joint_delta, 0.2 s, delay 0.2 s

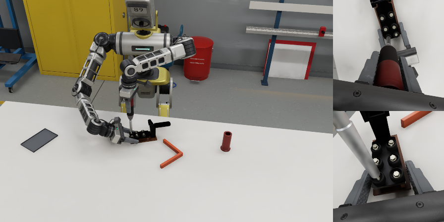R joints 48 20 -50 61 -72 78 -86, 483 -14 17, -24 85 -47, 96 26 0, 58. L joints 113 3 -109 71 -62 82 137, 476 -29 188, 0 0 -100, 97 -26 0, 33. Torso joints 323. Base. Camera 1684 150 1055, -81 -1 -59, -3 100 2

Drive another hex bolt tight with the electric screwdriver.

R499500499500498498499487 L501500501499501501500477 B500500500
